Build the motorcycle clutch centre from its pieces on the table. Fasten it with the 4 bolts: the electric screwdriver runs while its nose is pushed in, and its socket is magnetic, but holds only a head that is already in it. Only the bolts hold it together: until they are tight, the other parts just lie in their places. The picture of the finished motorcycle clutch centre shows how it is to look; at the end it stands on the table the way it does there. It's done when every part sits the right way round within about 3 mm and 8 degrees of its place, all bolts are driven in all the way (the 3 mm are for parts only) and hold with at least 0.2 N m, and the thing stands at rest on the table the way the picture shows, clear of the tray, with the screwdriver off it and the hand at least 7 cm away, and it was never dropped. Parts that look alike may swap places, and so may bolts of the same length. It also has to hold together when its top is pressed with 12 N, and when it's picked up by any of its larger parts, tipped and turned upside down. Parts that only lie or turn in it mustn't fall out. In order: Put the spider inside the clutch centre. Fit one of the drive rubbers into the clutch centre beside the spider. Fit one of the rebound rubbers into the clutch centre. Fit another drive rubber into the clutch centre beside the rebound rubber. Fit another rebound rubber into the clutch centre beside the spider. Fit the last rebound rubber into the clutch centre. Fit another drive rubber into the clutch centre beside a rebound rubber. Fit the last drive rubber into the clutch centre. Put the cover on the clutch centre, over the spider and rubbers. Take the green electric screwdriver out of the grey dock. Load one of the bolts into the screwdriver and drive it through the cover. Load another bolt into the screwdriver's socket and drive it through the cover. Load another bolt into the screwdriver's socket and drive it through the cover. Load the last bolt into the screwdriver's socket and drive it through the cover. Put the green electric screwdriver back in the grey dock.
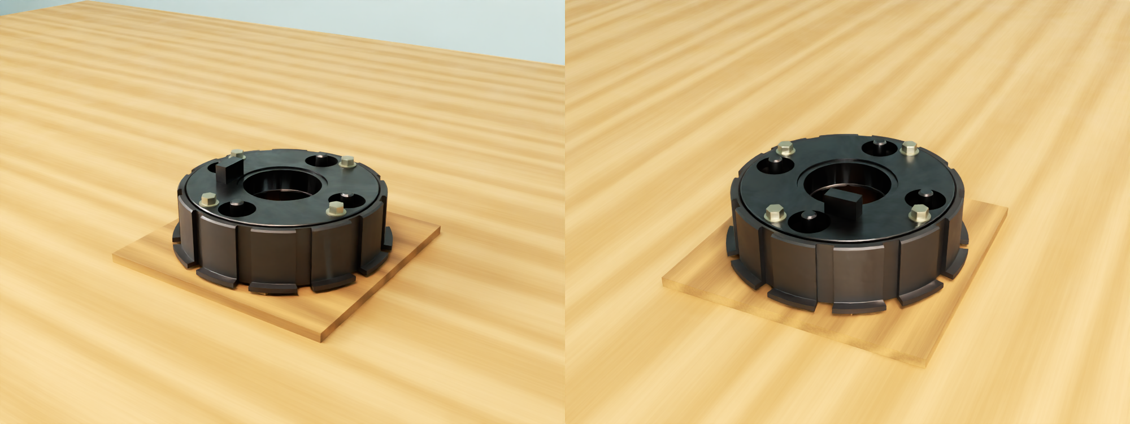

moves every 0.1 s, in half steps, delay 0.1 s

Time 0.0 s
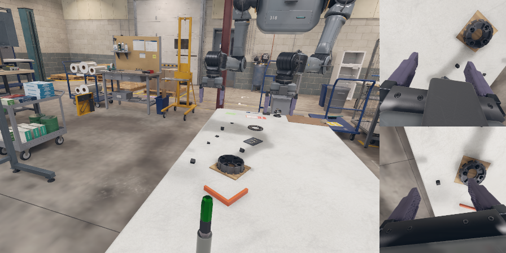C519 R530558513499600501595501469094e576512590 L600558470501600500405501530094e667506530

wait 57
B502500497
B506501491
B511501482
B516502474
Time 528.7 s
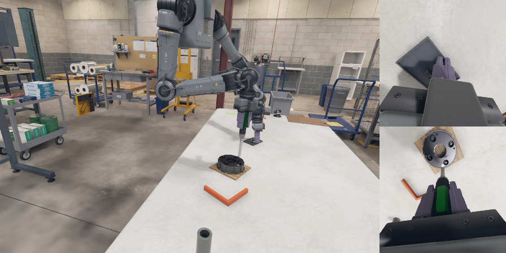C519 R563573467499600500589501546028e477538486 L614632559511599489490490401003e587516624

L500494498
L500486500
L500478502
L500468500
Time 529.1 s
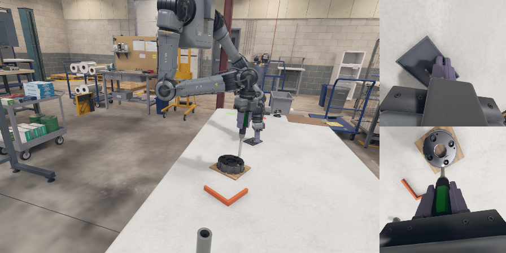C519 R563573467499600500589501546028e477538486 L614631559511599489490490401004e587516625

L500460500e512482519
L500456498
L500460500
L500470500
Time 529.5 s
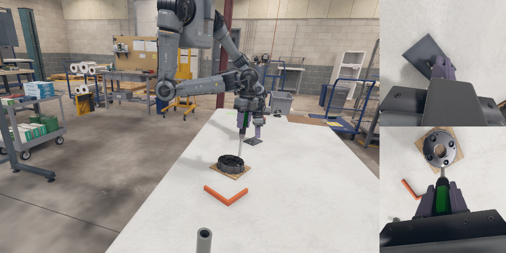C519 R563573467499600500589501546028e477538486 L614623559511599489490490401004e589512629

L500480500
L500488498
hold
hold
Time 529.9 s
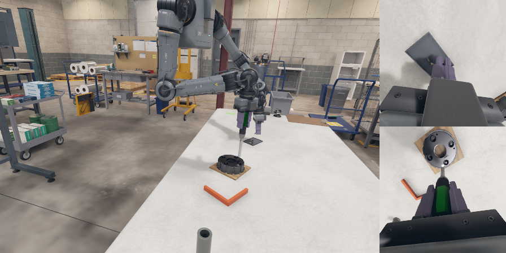C519 R563573467499600500589501546028e477538486 L614618559511599489490490401004e590511631

hold
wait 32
R499496504500500498500 L498500501
R498494510501498496500 L493500503499498504500
R497488522503492495500 L488500505498494508500
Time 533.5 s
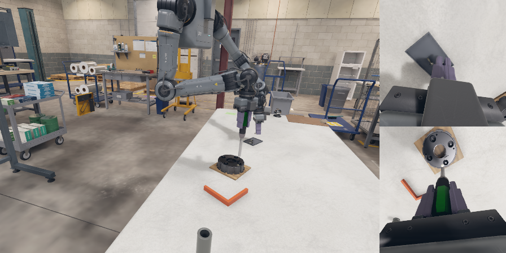C519 R563573468500600501589499546028e476538487 L614618559510599489491490401004e589511632

R496482536504488491500 L484502508497492512500
R494476552506484485500 L479504511496488518500
R489470565507480481500 L470504513494484523500
R487470573509478481500 L465504516494484525500
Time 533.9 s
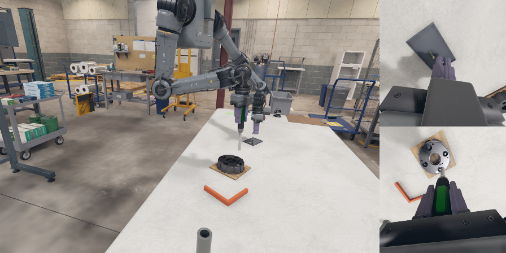C519 R561569477509600504583490554028e472538492 L610618561501599487499487401004e589511633

R484476574507476479500 L461504515494482527500
R484484576506476477500 L461504515494482527500
R482490576506476477500 L461502515495482528500
R484492576506476477500 L461502515497482528500e500500502
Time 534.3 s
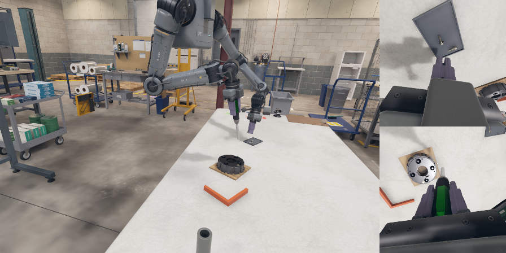C519 R557564496525596513567473569028e457533506 L600619565481596480518484403004e586512635

R486496577504476476500 L463500516499482531500
R484500576502478474500 L461500517499484531500
R482504576502478474500 L461502515499484529500
R481506578502478474500 L461502515501484529500
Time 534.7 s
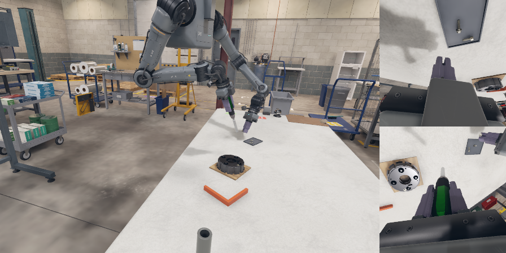C519 R554564512540589520548461579028e443525515 L592619569462590476533489406004e586512635

R485506579500478473500 L465500516502486527500
R484510576498478473500 L470500513503488523500
R480516573498480473500 L475502509501490521500
R482522576498480473500 L482502508503492515500
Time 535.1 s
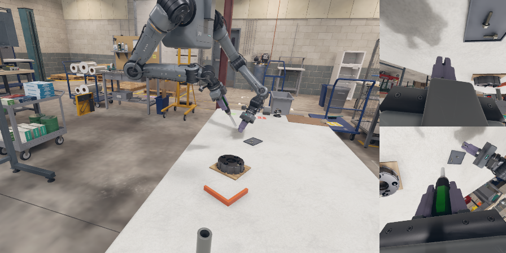C519 R550567529554580527526454585028e431516516 L585619571449582473544498410004e585514633

R483528578498480473500 L490502506502496509500
R484534574498482473500 L495500503501498504500
R485538571496484474500 L498500500
R490538561495486478500
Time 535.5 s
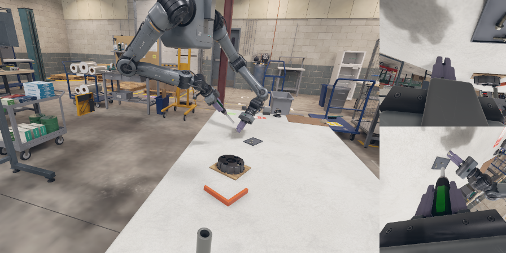C519 R548573543564570532507453588028e426514513 L583619572446580473546501411004e584515632

R495534548498490483500
R500530533499494487500
R507526522499496494500
R511524513499498498500
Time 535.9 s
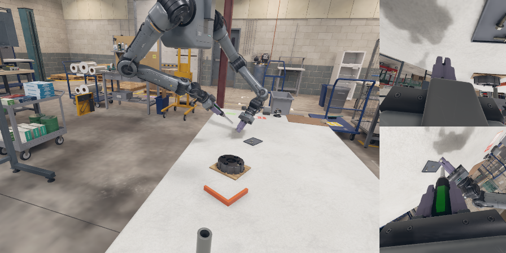C519 R547581553569563535496455589028e427515512 L583619572446580473546500411004e584515632

R513522507
R511520507
R509516504
R508510502
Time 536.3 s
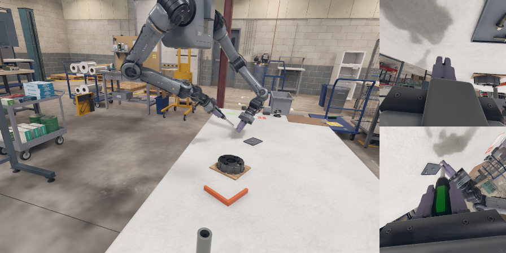C519 R550586555569563535495455589028e431518513 L583619572446580473546500411004e584515632

R504506501
R502504500
hold
hold
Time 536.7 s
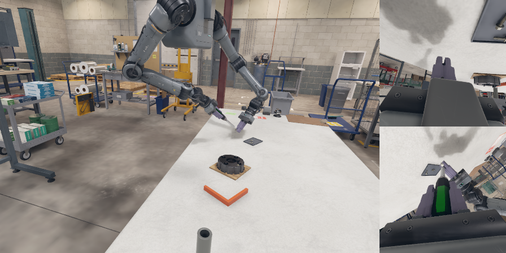C519 R550587555569563535495455589028e432519513 L583619572446580473546500411004e584515632

hold
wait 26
R503504503500500498500
R507508506
R508512508
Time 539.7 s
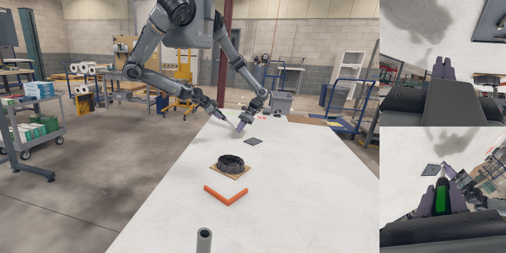C519 R551588556570562535495455589028e433519513 L583619572446580473546500411004e584515632

R510514509
R509516506
R509512506
R507508506 L500498500
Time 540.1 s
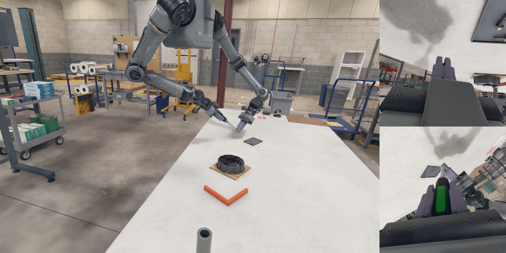C519 R553591557570562535495455589028e435521514 L583619572446580473546500411004e584515632

R505506503
R503504503
R503502503
R503500503 L500500500
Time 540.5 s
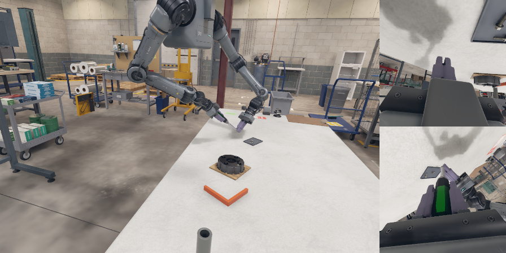C519 R554593558570562535495456589028e437522515 L583619572446580473546501411004e584515633

R505498503
R505496503
R505496503
R507496504500500502500
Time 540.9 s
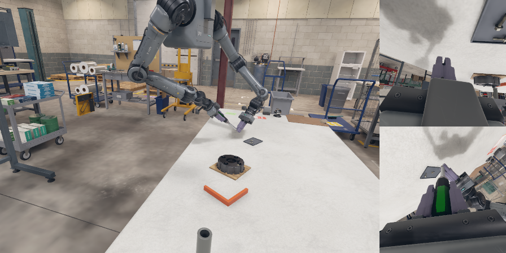C519 R555592558569563535495456590028e438522515 L583619572446580473546501411004e584515633

R511494507499500504500
R515490508496500507500
R517488508494500509500
R517488508494500509500
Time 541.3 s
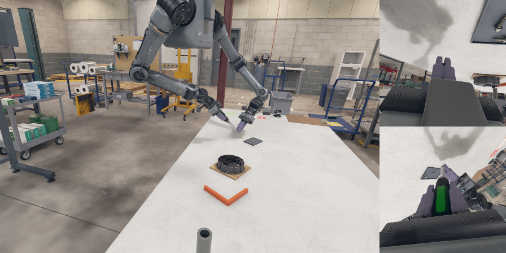C519 R557590559565569532498459591028e440522519 L584620573447580473546501411004e584515633

R515488508496500509500
R513488505492496508500
R511492505489492504500
R509496504484484496500
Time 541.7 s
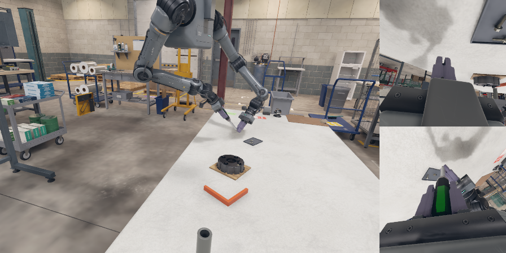C519 R559588560559575530499464593028e442522522 L584620573447580473546501411004e584515633

R505498503480476491500
R505498503478472489500
R505498503480472489500
R506498501480472489500e511514478
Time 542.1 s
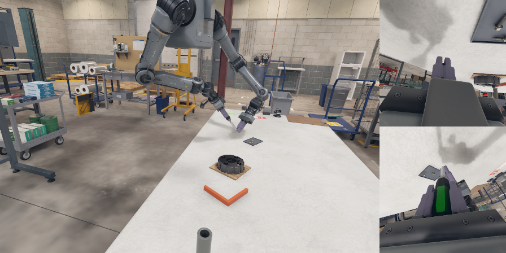C519 R560588561558577528479481596028e445525517 L583619572446580473546500411004e584515633

R504498501478472489500
R503496503478470489500
R503496503478470489500
R504496501480470489500
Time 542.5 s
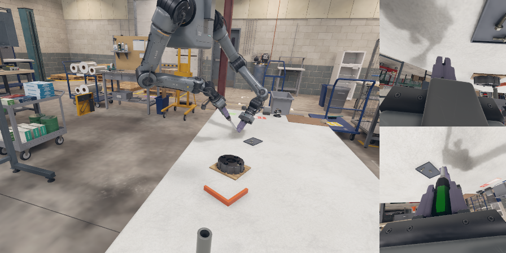C519 R560587561557578527458499591028e448529512 L583619572446580473546500411004e584515633

R504496501480472489500
R505496503480472489500
R505498503480472489500
R505496503480470489500
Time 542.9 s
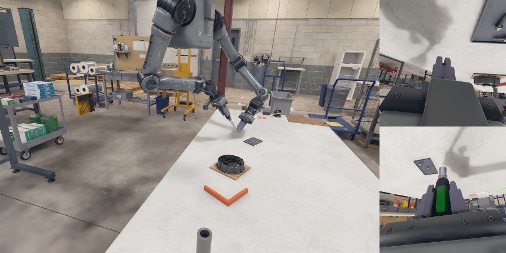C519 R561587561556579526440516578028e452532506 L583619572446580473546500411004e584515633

R504496501480470489500
R503496503480470489500
R505496503480470491500
R505496505481470491500
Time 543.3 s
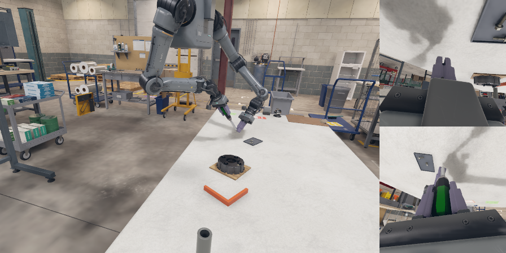C519 R561586561555580526427530562028e455534502 L583619572446580473546500411004e584515633

R505496503483472494500
R505496503485476494500
R505496503489482495500
hold
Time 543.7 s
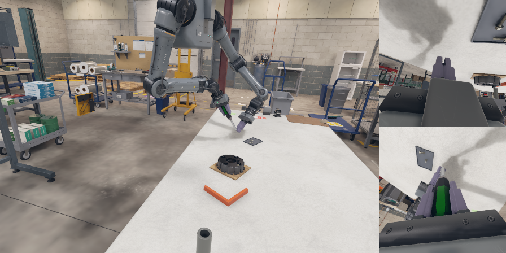C519 R562586562552582525418540541028e462536497 L583619572446580473546500411004e584515633

hold
hold
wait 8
L499500498500500502515
L499500498500500502514
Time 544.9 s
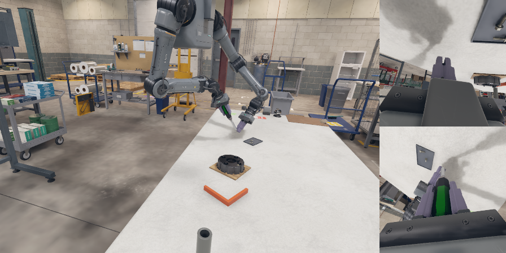C519 R562586562552582525418540540028e463536496 L583619572446580473546501411004e585515632

hold
hold
hold
hold
hold
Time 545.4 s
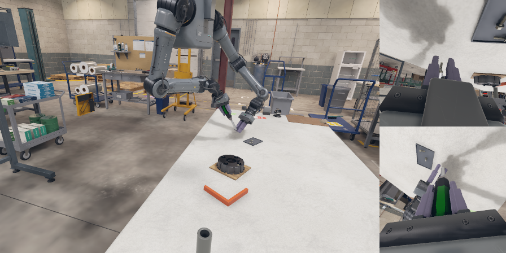C519 R562586562553581525418540541028e462536496 L583619572445579473546501411018e585515632

R498496500
R494492499
R491488496
R489484493
R489480493
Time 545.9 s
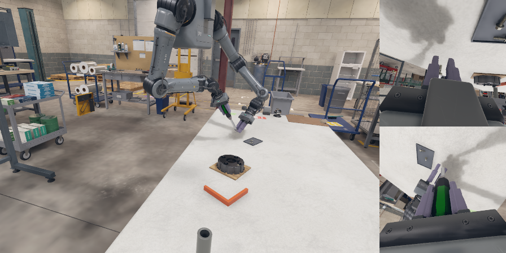C519 R561584561553581525418540541028e461536495 L583619572445579473546501411018e585515632

R491480496
R493486496
R495492497
hold
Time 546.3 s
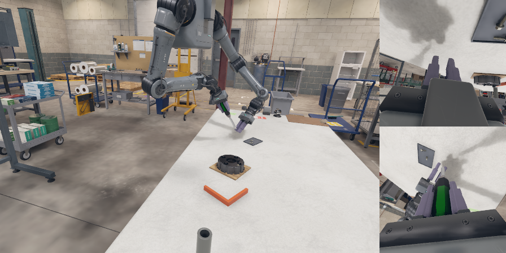C519 R559581560553581525418540541028e460536494 L583619572445579473546501411018e585515632

hold
hold
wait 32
R499498496498498500500
R498500491498494501500
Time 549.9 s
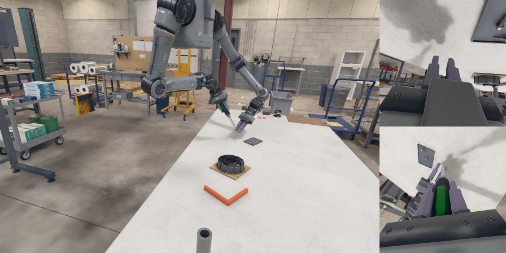C519 R559580560553581525418540541028e460536494 L583619572445579473546501411018e585515632

R496502483495490503500
R494502474491486502500
R492500463487480503500
R490500455485476505500
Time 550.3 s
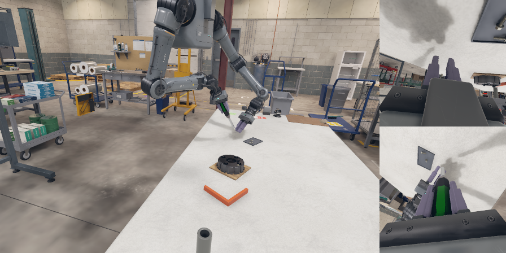C519 R558581556549583525415541533028e460536490 L583619572446579473546501411018e585515632

R490500446482474506500
R489498444480472506500e502498467
R491496442480472506500
R489496444480472508500
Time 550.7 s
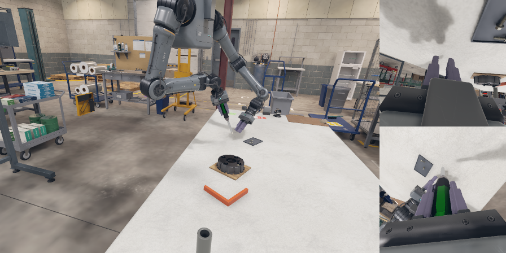C519 R555581545541588523409540510028e461536482 L583619572446579472546501411018e585515632

R490494440480472508500
R489494436480474506500
R486492437478474505500
R488488438478474507500
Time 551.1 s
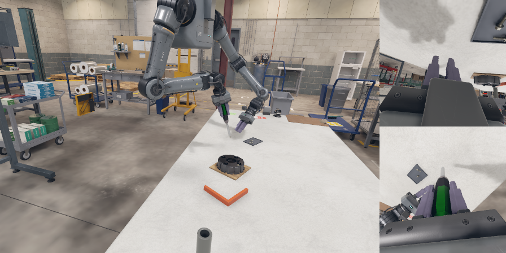C519 R552580531531594515408533481028e460535474 L583619572446579473546501411018e585515632

R491484434478474507500
R487482435480476508500
R485480435478476507500
R485478435477476509500
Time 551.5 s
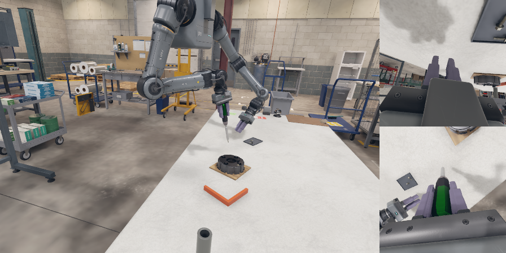C519 R549576516523597504412523459028e460533468 L583619572445579473546501411018e585515632

R489476434477476509500
R488478438477478509500
R489484444480482508500e509488461
R490492455485486505500
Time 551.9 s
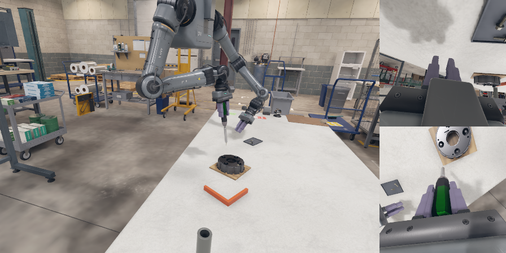C519 R547572502517598491420508441028e461531461 L583619572445579473546501411018e585515632

R493504470489490504500
R496514483493494503500
R498520491
R499522498
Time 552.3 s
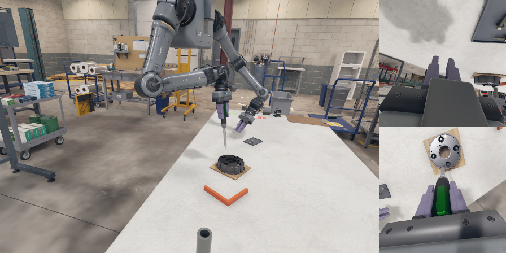C519 R545574496515598485424502435028e461530457 L583619572446579473546501411018e585515632

R500522500
R500518500
R500510500
R500506500
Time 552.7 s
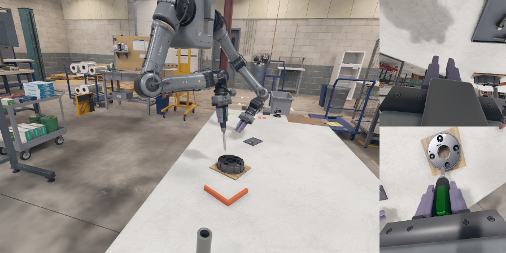C519 R545578496515598485424502436028e461529457 L583619572446579473546501411018e585515632

hold
hold
hold
R500500500
hold
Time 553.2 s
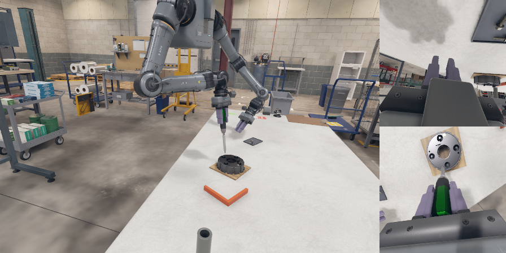C519 R545579496515598485424502436028e461529457 L583619572446579473546501411018e585515632

hold
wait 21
R502502499
R502506499
R502508499
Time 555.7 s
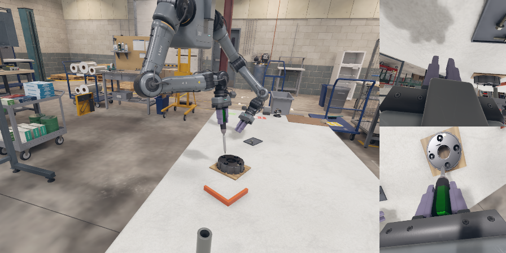C519 R545580496515598485423502436028e461530457 L583619572446579473546501411018e585515632

R500508498500500502500
R500506498
R500504500
R500502502
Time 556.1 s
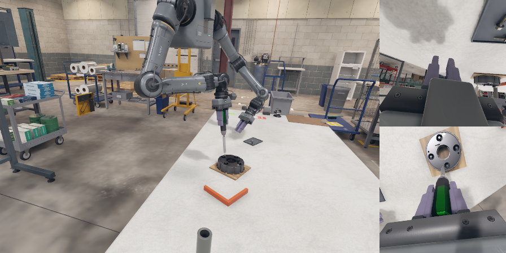C519 R546581496514598485423501436028e461530458 L583619572446579473546501411018e585515632

R498502501
R498502500
R498502500
R498500501500500500500
